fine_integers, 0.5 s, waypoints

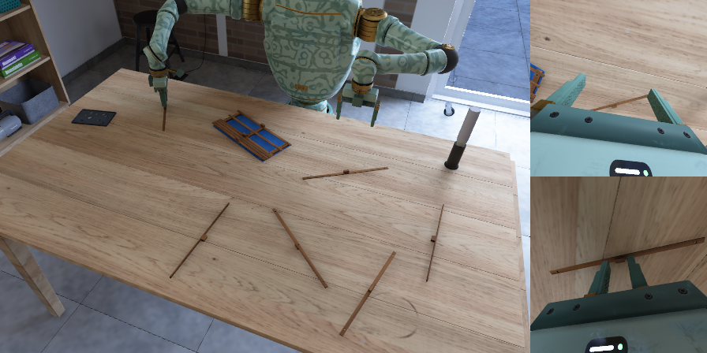R 461 -496 40, 0 -1 -100, 88 48 0, 31. L 438 279 133, 0 0 -100, 0 100 0, 110. Base. Camera 1651 402 948, -68 -26 -68, -36 93 1
46070,-49597,3975,16013,26980,-56,3104,43849,27940,13264,31,-31379,-26,11000,0,0,0

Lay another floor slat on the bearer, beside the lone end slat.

46136,-49368,1774,16000,26969,-45,3104,43868,27967,13257,32,-31375,-24,11000,2,3,-1
